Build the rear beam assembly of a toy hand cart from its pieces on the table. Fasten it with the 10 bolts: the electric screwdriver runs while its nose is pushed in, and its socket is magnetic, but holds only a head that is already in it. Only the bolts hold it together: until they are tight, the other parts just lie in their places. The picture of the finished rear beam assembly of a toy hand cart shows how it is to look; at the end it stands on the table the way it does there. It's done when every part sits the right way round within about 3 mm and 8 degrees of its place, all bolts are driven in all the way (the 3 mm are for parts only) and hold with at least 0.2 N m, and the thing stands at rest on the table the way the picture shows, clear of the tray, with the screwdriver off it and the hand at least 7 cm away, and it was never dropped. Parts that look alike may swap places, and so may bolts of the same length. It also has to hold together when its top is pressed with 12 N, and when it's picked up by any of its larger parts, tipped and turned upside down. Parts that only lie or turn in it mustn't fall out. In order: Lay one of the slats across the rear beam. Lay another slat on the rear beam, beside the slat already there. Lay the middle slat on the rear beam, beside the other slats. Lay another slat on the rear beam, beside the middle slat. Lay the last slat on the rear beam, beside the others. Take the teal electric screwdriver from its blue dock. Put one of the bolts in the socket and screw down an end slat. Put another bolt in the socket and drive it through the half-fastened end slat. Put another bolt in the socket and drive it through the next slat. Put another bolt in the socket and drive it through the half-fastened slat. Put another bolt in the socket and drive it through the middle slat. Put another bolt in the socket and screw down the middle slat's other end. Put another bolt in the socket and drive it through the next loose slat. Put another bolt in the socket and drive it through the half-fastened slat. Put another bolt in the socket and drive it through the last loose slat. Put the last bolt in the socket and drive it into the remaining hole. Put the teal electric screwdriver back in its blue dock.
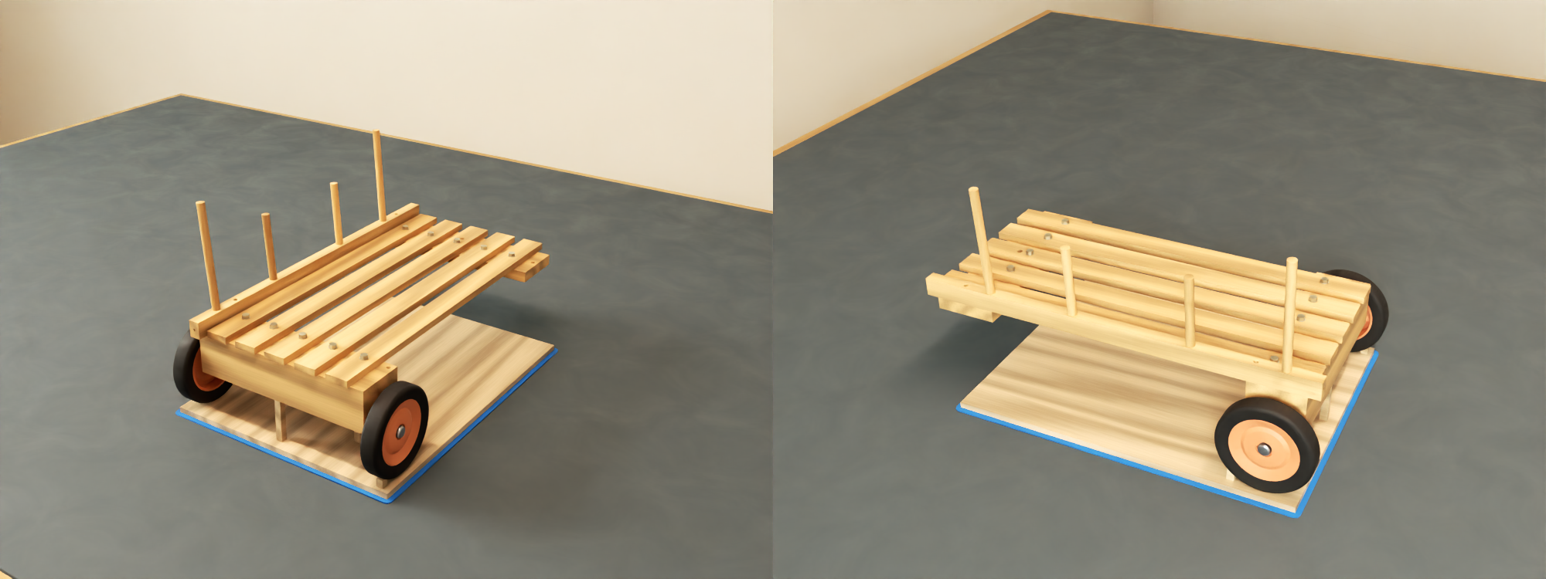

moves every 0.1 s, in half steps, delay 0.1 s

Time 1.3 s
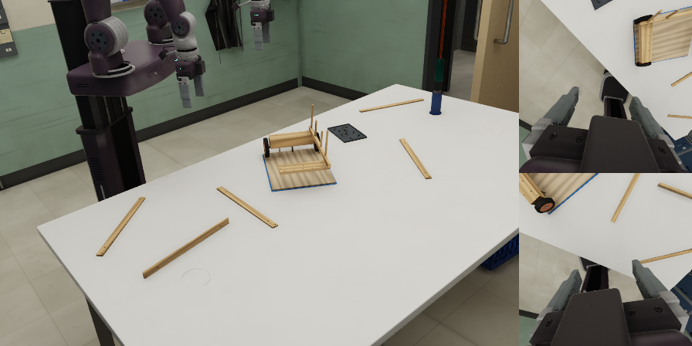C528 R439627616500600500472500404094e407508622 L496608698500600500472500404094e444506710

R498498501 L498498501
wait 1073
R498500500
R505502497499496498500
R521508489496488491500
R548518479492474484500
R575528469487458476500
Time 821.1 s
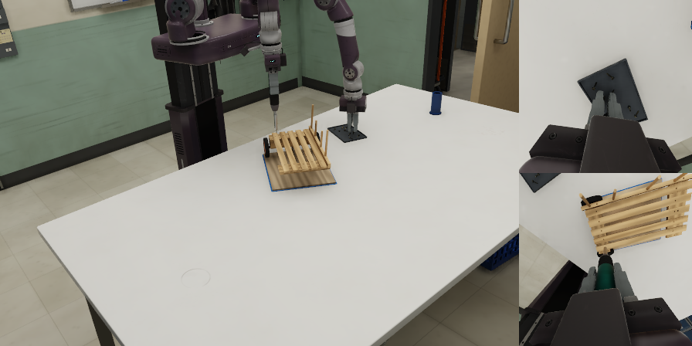C528 R503635649500600500503500400031e493509650 L576692685500600500405500531010e555569697

hold
hold
hold
hold
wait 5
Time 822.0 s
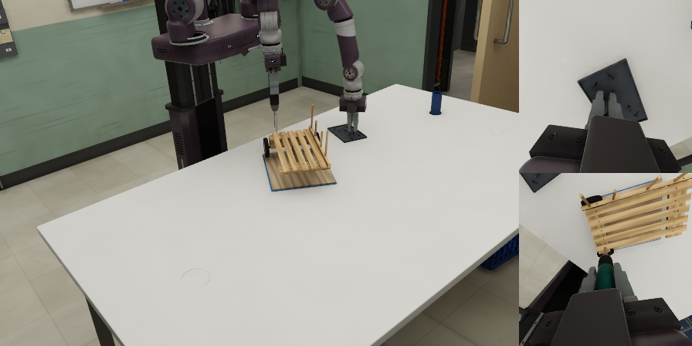C528 R503635649500600500503500400031e493509650 L576692685500600500405500531010e555569697

hold
hold
hold
hold
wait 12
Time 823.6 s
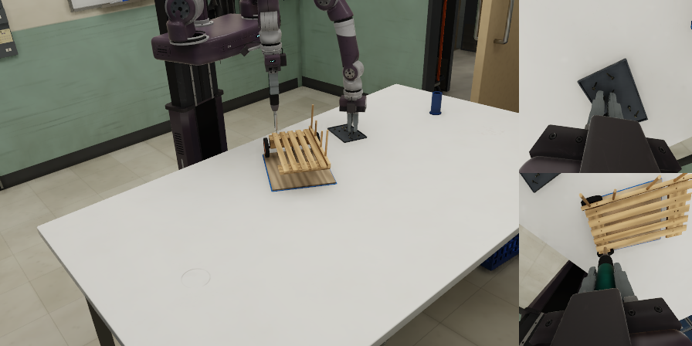C528 R503635649500600500503500400031e493509650 L576692685500600500405500531010e555569697

hold
hold
hold
hold
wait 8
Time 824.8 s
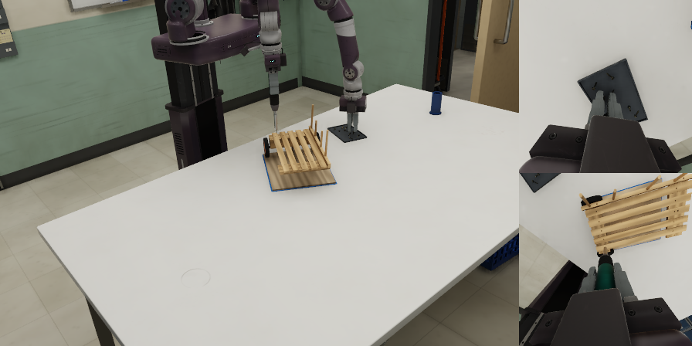C528 R503635649500600500503500400031e493509650 L576692685500600500405500531010e555569697

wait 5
L498494501
L498492501500498500500
L498490501500492500500
L497488503500484500500
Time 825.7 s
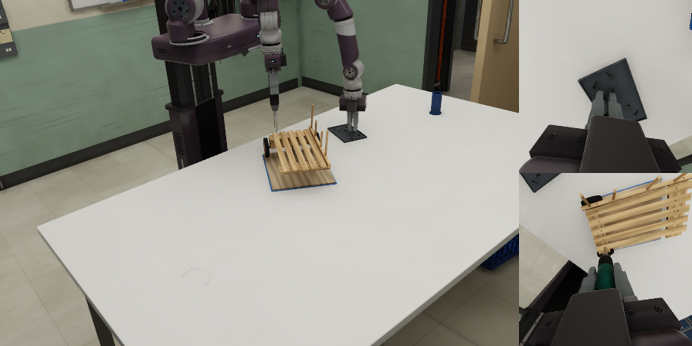C528 R503635649500600500503500400031e493509650 L575691685500600500404500530010e555568697

L497488505500472500500
L496490507500458500500
L496496509500450500500
L495500511500444500500
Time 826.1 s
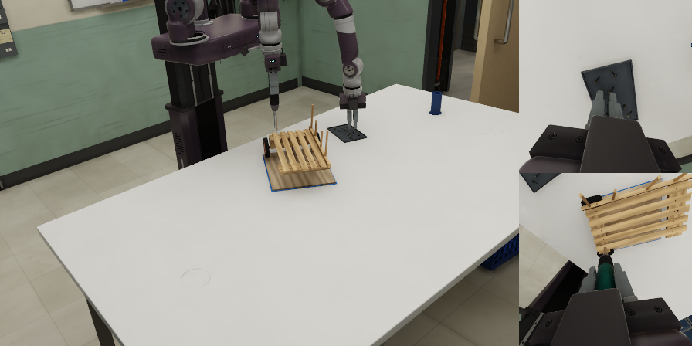C528 R503635649500600500503500400031e493509650 L575689686500600499400500506010e556566697

L493502513500440500500
L493502513500438500500
L493502513500438500500
L495502511500438500500
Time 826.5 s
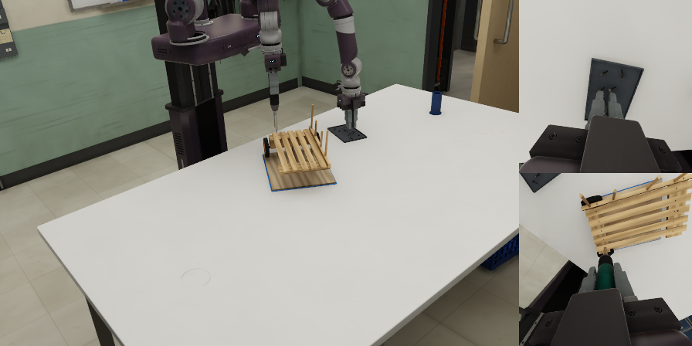C528 R503635649500600500503500400031e493509650 L574690689500600499407500463010e556566698

L495502511500440500500
L493502511500442500500
L494502509500448500500
L496502509500454500500
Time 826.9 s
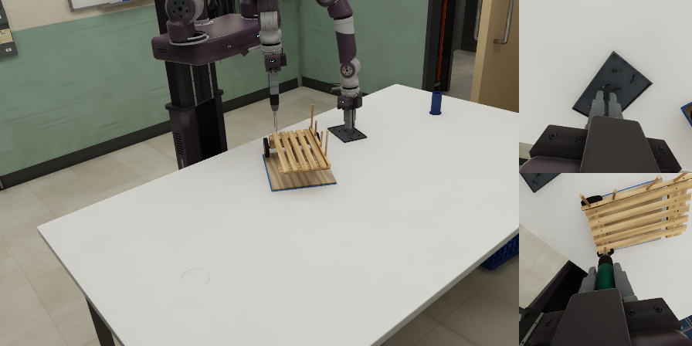C528 R503635649500600500503500400031e493509650 L574691691500600499432500427010e556566700

L496502507500466500500
L497502503500480500500
L498500501500490500500
hold
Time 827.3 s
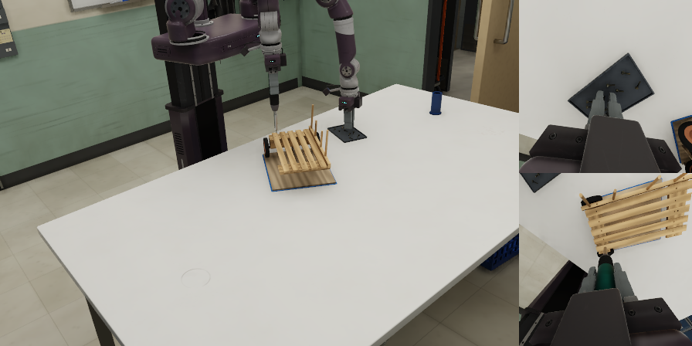C528 R503635649500600500503500400031e493509650 L573692692500600499449499414010e557567701

hold
hold
hold
hold
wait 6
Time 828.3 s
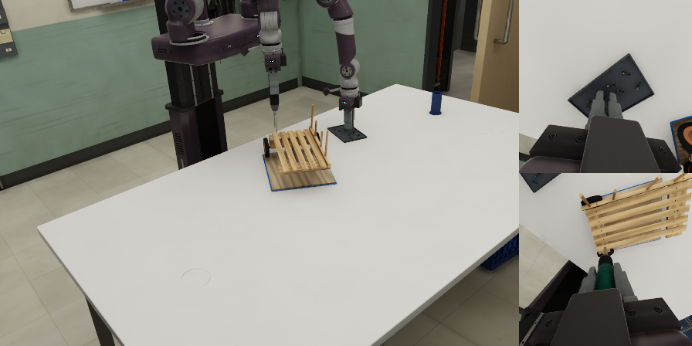C528 R503635649500600500503500400031e493509650 L573692692500600499450499414010e557567701

hold
hold
hold
hold
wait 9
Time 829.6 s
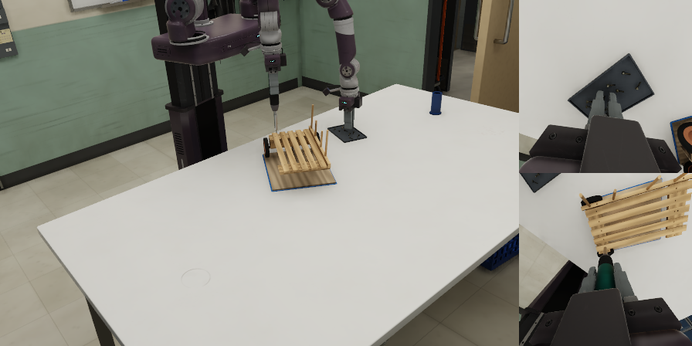C528 R503635649500600500503500400031e493509650 L573692692500600499450499414010e557567701

hold
hold
hold
hold
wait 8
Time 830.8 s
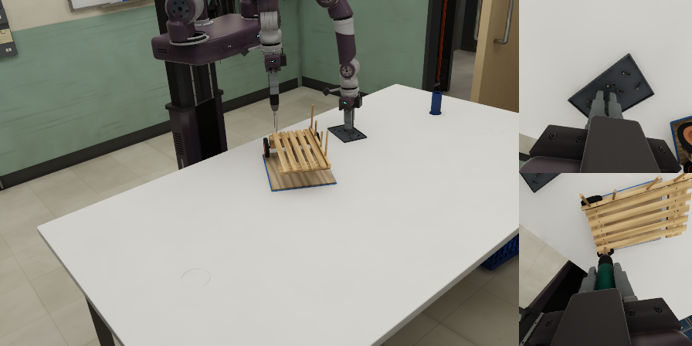C528 R503635649500600500503500400031e493509650 L573692692500600499450499414010e557567701

hold
hold
hold
hold
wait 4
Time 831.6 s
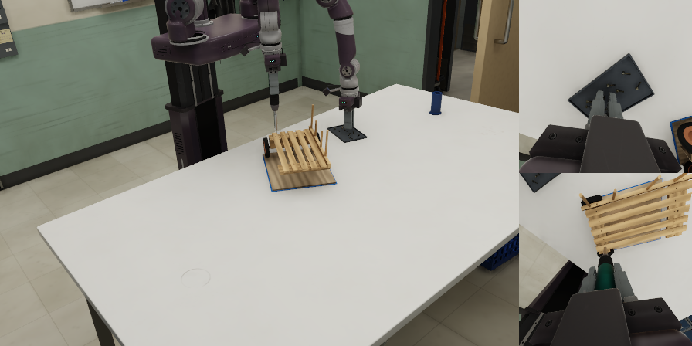C528 R503635649500600500503500400031e493509650 L573692692500600499450499414010e557567701

hold
hold
hold
hold
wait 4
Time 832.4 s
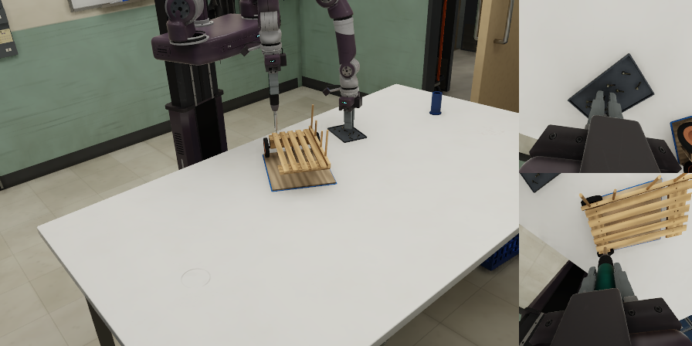C528 R503635649500600500503500400031e493509650 L573692692500600499450499414010e557567701

hold
hold
hold
hold
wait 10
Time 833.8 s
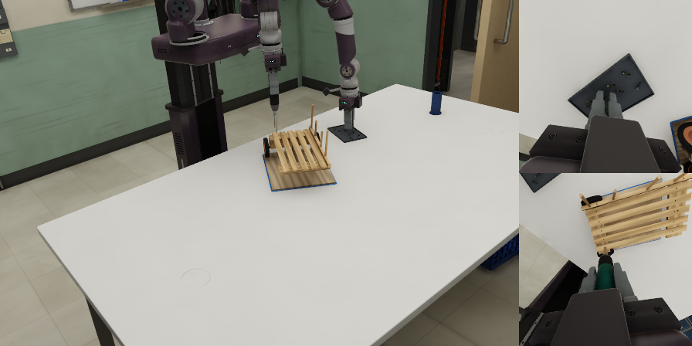C528 R503635649500600500503500400031e493509650 L573692692500600499450499414010e557567701

hold
hold
hold
hold
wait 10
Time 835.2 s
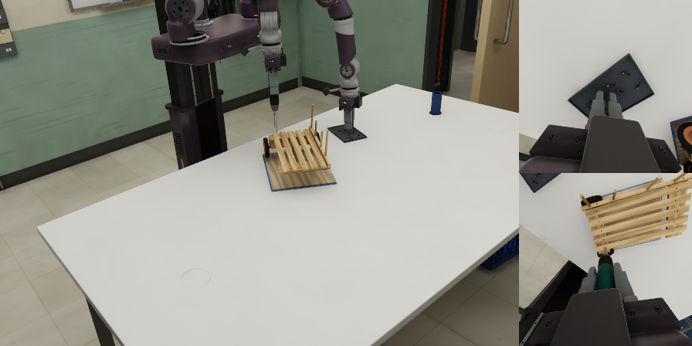C528 R503635649500600500503500400031e493509650 L573692692500600499450499414010e557567701

hold
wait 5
L498500500500504500500
L498504500500512498500
L498506500500516498500
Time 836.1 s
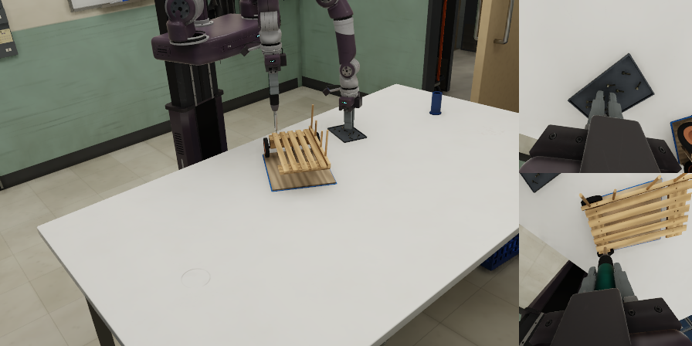C528 R503635649500600500503500400031e493509650 L573692692500600499449499414010e557567701

L496506501500514500500
L498506501500510500500
L498506500
L498506500
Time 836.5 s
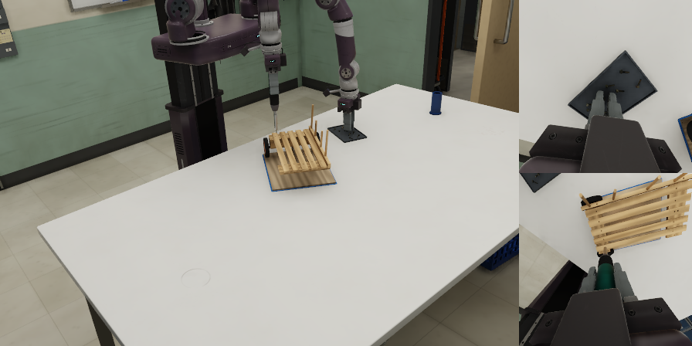C528 R503635649500600500503500400031e493509650 L573694692500600500440500420010e557569700

L498508501
L498506501
L500502500
L498500500
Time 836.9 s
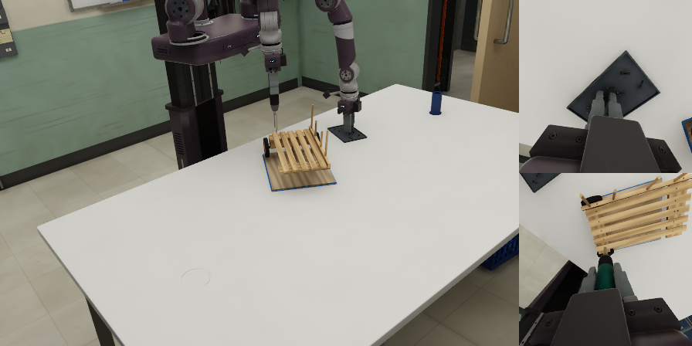C528 R503635649500600500503500400031e493509650 L573696692500600500440500420010e557571700

hold
L496502501
hold
L498500500
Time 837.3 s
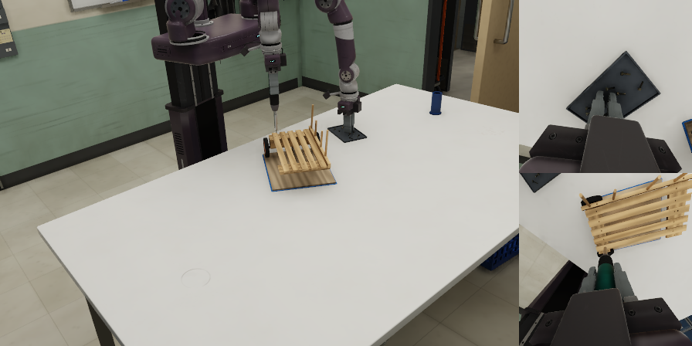C528 R503635649500600500503500400031e493509650 L573696692501600500440500420010e557571700

L498500500
L498498500
hold
hold
hold
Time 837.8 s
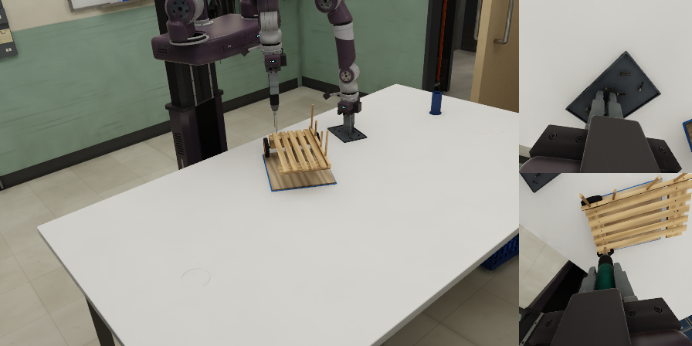C528 R503635649500600500503500400031e493509650 L573697692500600500440500420010e557572700

hold
hold
hold
hold
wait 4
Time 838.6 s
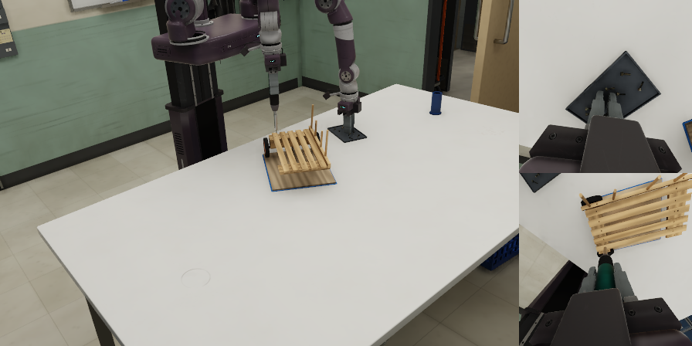C528 R503635649500600500503500400031e493509650 L573697692501600500440500420010e557572700

hold
hold
hold
hold
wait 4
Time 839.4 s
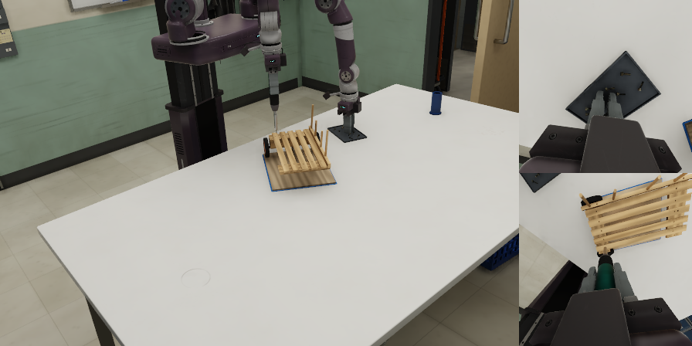C528 R503635649500600500503500400031e493509650 L573697692501600500440500420010e556572700

hold
hold
hold
hold
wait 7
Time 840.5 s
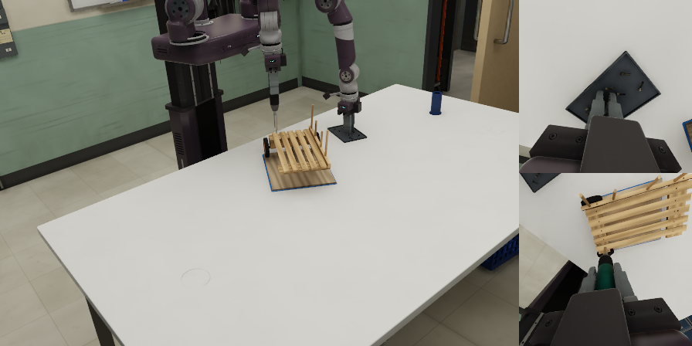C528 R503635649500600500503500400031e493509650 L573697692501600500440500420010e556572700

hold
hold
hold
hold
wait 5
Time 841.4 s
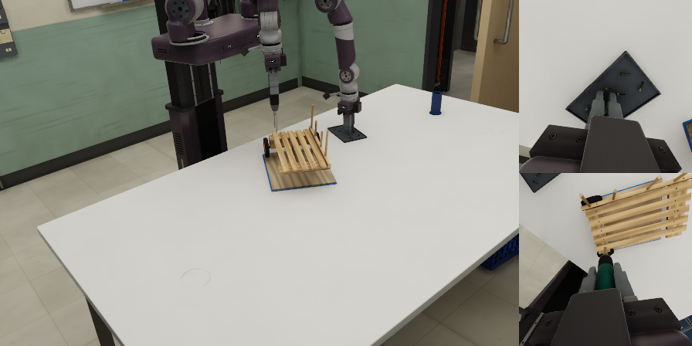C528 R503635649500600500503500400031e493509650 L573697692501600500440500420010e556572700

hold
hold
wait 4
R490502498
R488506497
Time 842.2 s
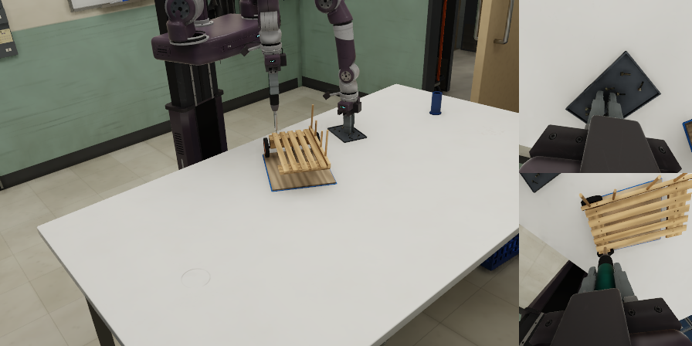C528 R503635649500600500503500400031e493509650 L573697692501600500440500420010e556572700

R490506500
R494506501
R498504501
R498502501
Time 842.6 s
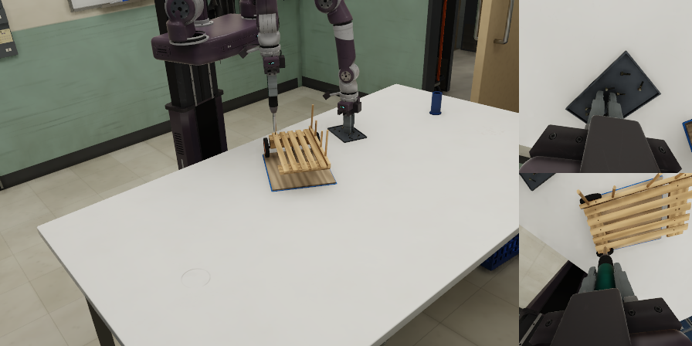C528 R501637649500600500503500400031e492511649 L573696692501600500440500420010e556572700

R496502501
hold
hold
R498500501
